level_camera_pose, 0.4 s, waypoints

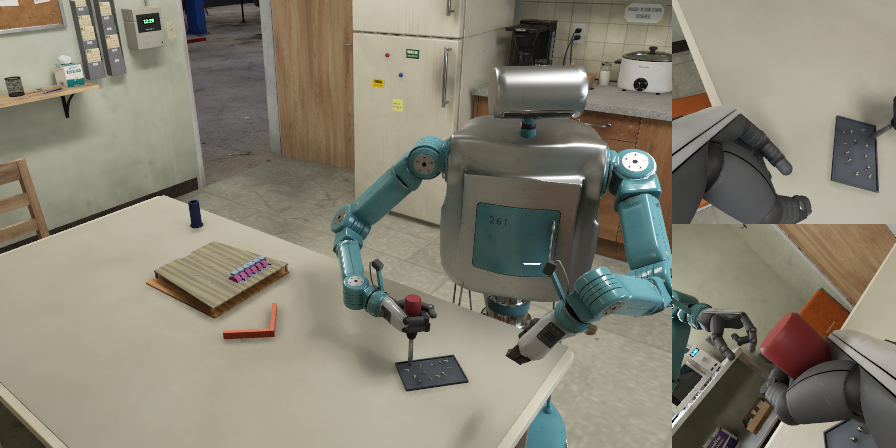R 215 763 1096, 100 2 -8, -8 9 -99, 0, tips 35 63 102, 20 37 68, 5 37 67. L 345 721 938, -10 68 73, 66 -50 56, 14, tips 15 -26 124, 15 -68 125, 7 -44 74. Base. Camera 899, -1 43 90, 100 3 0
R554691524600502492492509401000t500500500i500500500m500500500 L586680485490568573566450556014t500500500i500500500m500500500 B500500500

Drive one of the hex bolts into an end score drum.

R554687519600502492492508401000t500502499i501510490m500508492
